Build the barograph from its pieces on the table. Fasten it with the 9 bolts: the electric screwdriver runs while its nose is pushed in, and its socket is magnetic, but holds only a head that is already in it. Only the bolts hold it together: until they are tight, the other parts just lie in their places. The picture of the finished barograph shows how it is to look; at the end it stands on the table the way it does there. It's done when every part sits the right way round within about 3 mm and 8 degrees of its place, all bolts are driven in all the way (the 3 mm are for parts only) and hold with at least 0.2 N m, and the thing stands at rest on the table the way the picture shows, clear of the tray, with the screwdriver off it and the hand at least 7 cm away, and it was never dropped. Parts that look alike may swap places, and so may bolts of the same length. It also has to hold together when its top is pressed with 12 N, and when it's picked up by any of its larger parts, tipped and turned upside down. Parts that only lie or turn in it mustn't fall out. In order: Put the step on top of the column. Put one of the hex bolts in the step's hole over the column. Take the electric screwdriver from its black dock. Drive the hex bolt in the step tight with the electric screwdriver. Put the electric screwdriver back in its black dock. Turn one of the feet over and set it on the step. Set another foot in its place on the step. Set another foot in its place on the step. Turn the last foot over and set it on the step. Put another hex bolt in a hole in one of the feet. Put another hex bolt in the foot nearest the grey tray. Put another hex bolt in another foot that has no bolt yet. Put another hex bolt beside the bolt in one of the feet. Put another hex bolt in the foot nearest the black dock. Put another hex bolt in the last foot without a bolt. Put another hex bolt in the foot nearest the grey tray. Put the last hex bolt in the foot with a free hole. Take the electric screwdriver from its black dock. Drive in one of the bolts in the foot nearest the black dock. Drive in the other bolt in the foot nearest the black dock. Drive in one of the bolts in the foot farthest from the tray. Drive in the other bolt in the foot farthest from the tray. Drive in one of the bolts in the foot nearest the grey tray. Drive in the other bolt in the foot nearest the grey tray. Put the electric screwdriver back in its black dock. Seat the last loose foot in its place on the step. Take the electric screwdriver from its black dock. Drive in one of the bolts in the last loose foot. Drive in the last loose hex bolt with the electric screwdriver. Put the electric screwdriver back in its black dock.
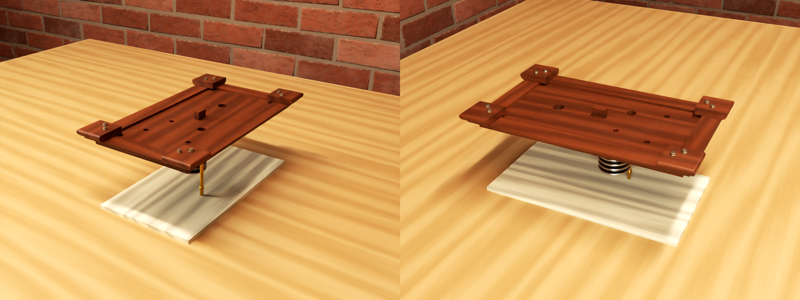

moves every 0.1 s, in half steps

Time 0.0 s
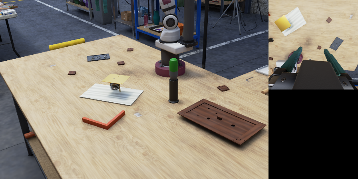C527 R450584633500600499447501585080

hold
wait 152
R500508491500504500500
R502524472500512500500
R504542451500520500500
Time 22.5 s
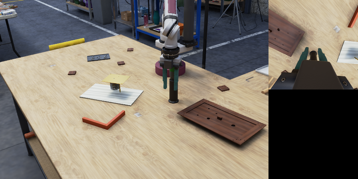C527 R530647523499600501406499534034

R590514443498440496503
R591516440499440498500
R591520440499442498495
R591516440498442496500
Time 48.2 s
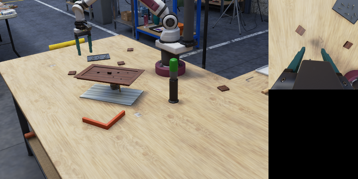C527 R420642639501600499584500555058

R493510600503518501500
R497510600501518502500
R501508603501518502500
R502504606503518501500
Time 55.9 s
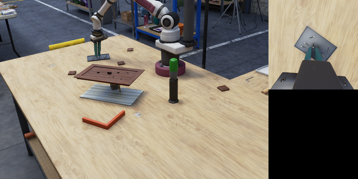C527 R428668698489599513577501563012

hold
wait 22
R500502500
R497508499
R497512499
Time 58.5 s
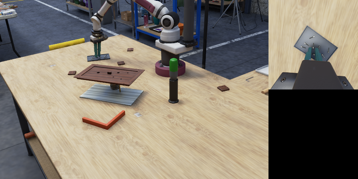C527 R428669697489599513577500564012

R498512501
R500512500500502500500
R500512500
R500508500
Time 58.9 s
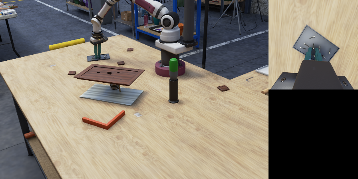C527 R427671698489599513578500563012

R500504500
R500504500500500500488
hold
hold
hold
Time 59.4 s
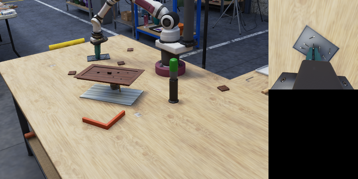C527 R427671698489599513578500563006

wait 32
R500498500
R501484502
R503468496499500503500
R504462482496500504500
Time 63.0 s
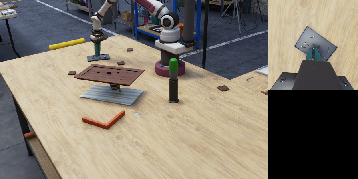C527 R428667697487598512578502563006

R510460461490502507500
R515460436484506513500
R518458417478508518500
R523454408473508518500
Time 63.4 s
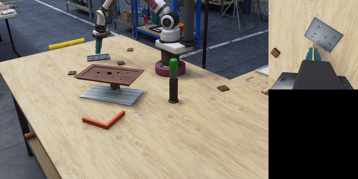C527 R431659685478598504579515559006

R524454405470508515500
R525458404466506513500
R529462402462506510500
R531464401462506508500
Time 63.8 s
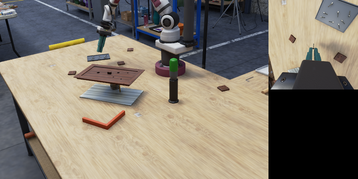C527 R436649664468593484580536548006

R531464401460504505500
R532464399460504500500
R529468398458504497500
R526472397457502495500
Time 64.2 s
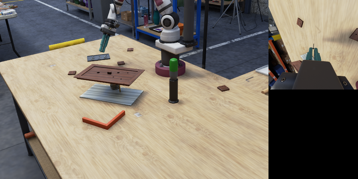C527 R443641640465583457581550530006

R525476395457500490500
R525482391460500487500
R527488390460498482500
R526490393459496481500
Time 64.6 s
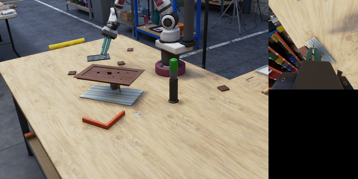C527 R449638616473571435586547516006

R527490394460496478500
R527490394462496474500
R531490397464494469500
R540492401464490464500
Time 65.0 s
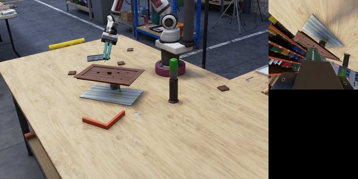C527 R455636594489555418594532509006

R550492403465488462500
R556490407468486458500
R556492416471486456500
R549496433477486463500
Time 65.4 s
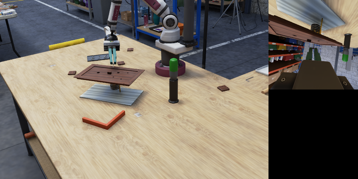C527 R466634575512536407599505514006

R538502451484490472500
R520514474492494484500
R506520490496498493500
R504514498
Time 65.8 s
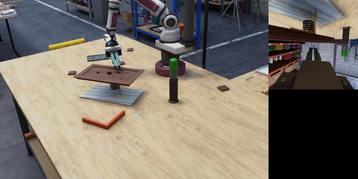C527 R470637570519529406598495518006

R500506500500500500500
R500500500
hold
R500500500
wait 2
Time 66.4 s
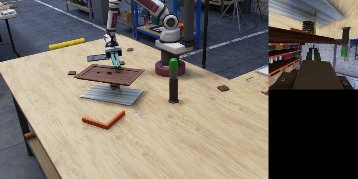C527 R470637570519529406598495518006

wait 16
R500504500
R501508502
R501510502
R503512501
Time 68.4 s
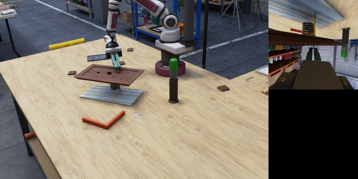C527 R470639570519529406598495518006

R502510499
R500508500
R500508500
R500506500
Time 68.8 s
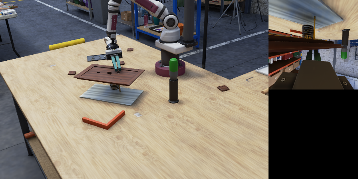C527 R470641570519529406598496518006

R500506500
R500506500
R500506500
hold
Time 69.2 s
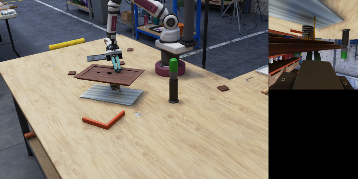C527 R470641570519528406598495518006

hold
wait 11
R500504500
R500500500
R502498499
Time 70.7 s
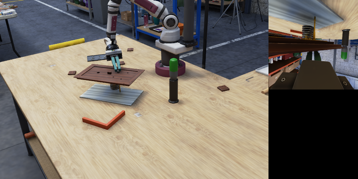C527 R470641570519528406598495518006

hold
hold
R500502500
R500504500
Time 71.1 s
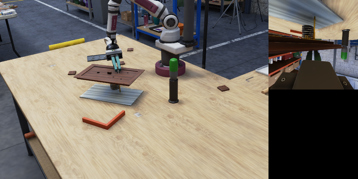C527 R470641570519529406598495518006

R500504500
hold
hold
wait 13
R500500500
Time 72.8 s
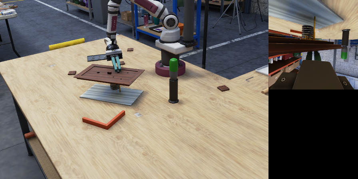C527 R470641570519528406598495518006

R500496500
hold
R497500499
R497502499
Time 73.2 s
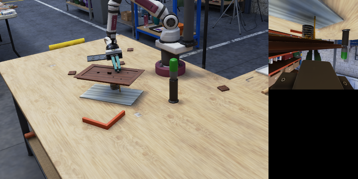C527 R470641570519529406598496518006

R500504500
R500504500
R500504500
hold
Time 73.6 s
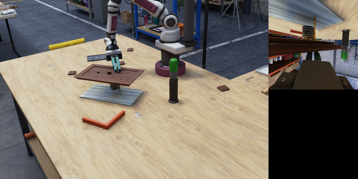C527 R470642570519529406598495518006

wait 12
R500500500
hold
R500502500
hold
R500500500500500500515
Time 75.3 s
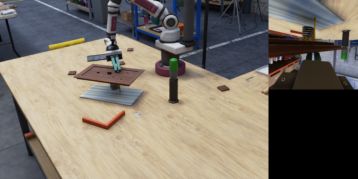C527 R470642570519529406598495518006

R500500500500500500506
hold
hold
hold
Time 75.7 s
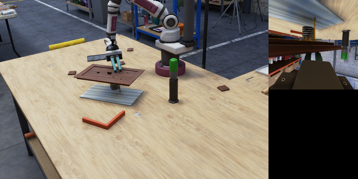C527 R470642570519529406598495518012

hold
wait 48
R501496502
R500482504
R501470506502498504504
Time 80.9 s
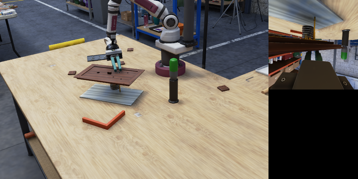C527 R470640570519529406598496518012

R510464502504492512500
R521460492506484526514
R538456478510472542500
R553454467512464554510
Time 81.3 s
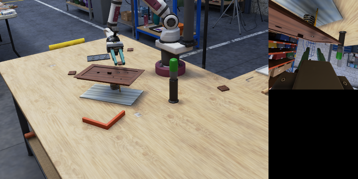C527 R475632568523538411595513530026

R558456464513456561500
R559458466510452560510
R559460466507450559500
R558462464508448556509
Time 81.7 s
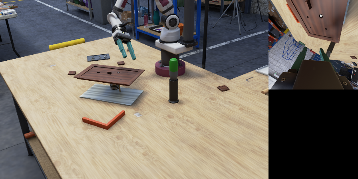C527 R488623561529558424565546560046

R557466467507446555500
R557470471505444554505
R557480476504442552500
R559488479506440551500
